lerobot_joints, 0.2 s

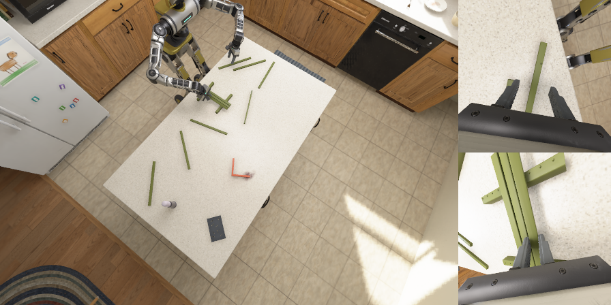R joints 61 60 -72 91 93 -63 26, 492 -262 45, 17 41 -90, 1 -91 -41, 17. L joints 65 39 -71 100 85 -89 -63, 420 120 72, -13 -23 -97, -87 50 0, 60. Torso joints 353. Base. Camera 1098 -901 1364, -15 26 -95, 80 59 4
{"right_j1.pos": 61.0, "right_j2.pos": 59.9, "right_j3.pos": -71.6, "right_j4.pos": 91.0, "right_j5.pos": 93.1, "right_j6.pos": -62.9, "right_j7.pos": 26.3, "right_grip.pos": 15, "left_j1.pos": 65.4, "left_j2.pos": 39.3, "left_j3.pos": -71.3, "left_j4.pos": 100.0, "left_j5.pos": 85.1, "left_j6.pos": -88.6, "left_j7.pos": -62.7, "left_grip.pos": 54, "t1.pos": 352.9, "forward.pos": 0.0, "left.pos": 0.0, "turn_left.pos": 0.0}

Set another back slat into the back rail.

{"right_j1.pos": 60.6, "right_j2.pos": 60.1, "right_j3.pos": -71.6, "right_j4.pos": 91.0, "right_j5.pos": 93.1, "right_j6.pos": -62.6, "right_j7.pos": 26.0, "right_grip.pos": 0, "left_j1.pos": 65.4, "left_j2.pos": 39.3, "left_j3.pos": -71.3, "left_j4.pos": 100.0, "left_j5.pos": 85.1, "left_j6.pos": -88.6, "left_j7.pos": -62.7, "left_grip.pos": 54, "t1.pos": 352.9, "forward.pos": 0.0, "left.pos": 0.0, "turn_left.pos": 0.0}
